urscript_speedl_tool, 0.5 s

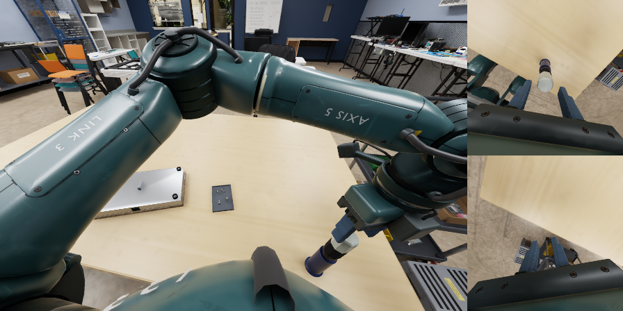R 454 297 253, 0 100 0, -50 0 86, 26. L 224 295 125, 0 100 -1, 99 0 16, 53. Base. Head 10 41. Camera 521, 0 66 76, 100 0 0

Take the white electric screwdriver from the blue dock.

speedl(in_tool([0.000, 0.000, 0.000, 0.00, 0.00, 0.00]), a=5) # right
rq_move(195) # right
speedl(in_tool([-0.001, 0.002, 0.125, 0.01, 0.00, 0.02]), a=5) # left
rq_move(153) # left
set_base([0.000, 0.000, 0.000])
set_head([0.00, 0.00])
